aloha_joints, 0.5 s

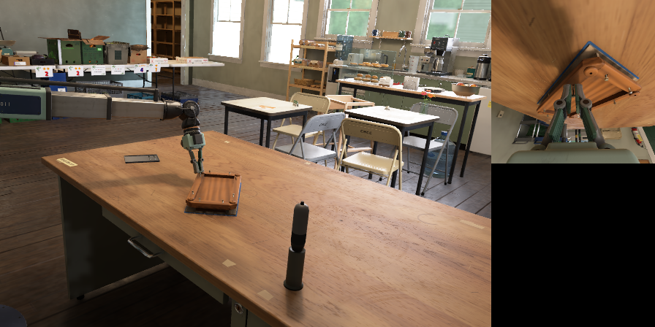R joints 18 85 168 168 -26 -83 85, 784 -344 67, -9 -42 -90, 98 -19 -1, 6. Torso joints 610. Base. Camera -148 -1502 578, 68 66 -31, 71 -70 6
[0.318, 1.486, 0.168, 0.168, -0.447, -1.447, 1.485, 0.06, 0.610, 0.000, 0.000, 0.000]

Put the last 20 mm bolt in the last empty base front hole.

[0.318, 1.476, 0.170, 0.170, -0.449, -1.448, 1.485, 0.22, 0.610, 0.000, 0.000, 0.000]
